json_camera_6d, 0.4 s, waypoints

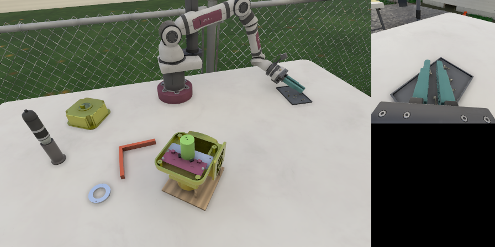R 531 -158 957, 72 64 -27, -66 52 -55, 12. Camera 561, -4 -76 -65
{"arm": {"position": [0.531, -0.158, 0.957], "rotation": [0.210, -0.572, -0.793, -0.660, 0.515, -0.546], "gripper": 0.012}}

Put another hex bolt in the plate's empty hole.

{"arm": {"position": [0.528, -0.146, 0.975], "rotation": [0.239, -0.599, -0.764, -0.545, 0.569, -0.616], "gripper": 0.012}}
